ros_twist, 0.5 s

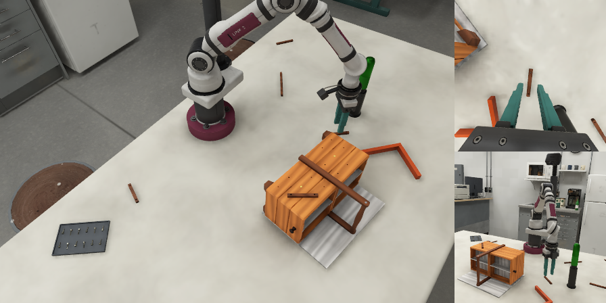R 377 218 45, 0 0 -100, -70 71 0, 30. Camera 645 -603 921, -44 45 -78, 77 64 -6

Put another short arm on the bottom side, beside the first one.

twist: {linear: {x: 0.001, y: 0.001, z: -0.010}, angular: {x: 0.00, y: 0.00, z: 0.00}}
gripper: {position: 0.030}
